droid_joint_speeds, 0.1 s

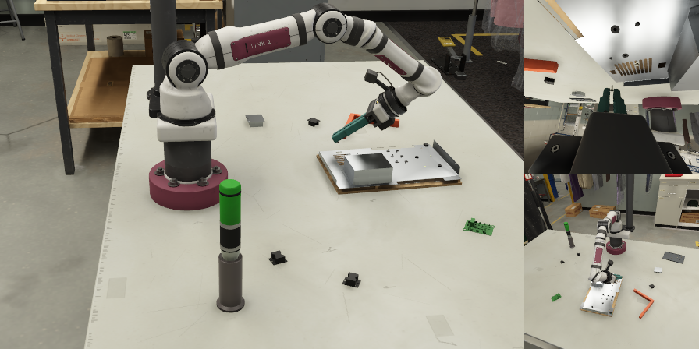R joints -8 71 56 -20 122 -18, 357 140 817, -71 27 -65, -37 -93 1, 6. Camera 1 -1324 1496, 11 88 -47, 99 -11 2

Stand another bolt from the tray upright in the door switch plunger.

[0.13, 0.27, -0.44, -0.30, 0.38, -0.26, 0.95]
